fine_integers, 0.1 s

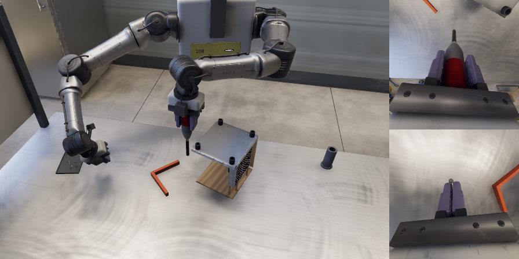R 393 -461 94, -43 33 -84, -13 90 42, 2. L 548 -138 378, 0 0 -100, 41 91 0, 34. Base. Camera 1281 -154 960, -77 4 -64, 6 100 -1
39260,-46076,9364,3030,-26625,-5542,178,54823,-13834,37831,-6563,-30705,21,3366,0,0,0

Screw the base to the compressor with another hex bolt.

40986,-42825,10391,1262,-25896,-6083,16,55308,-14767,37858,-6594,-30769,25,0,-2,-2,0
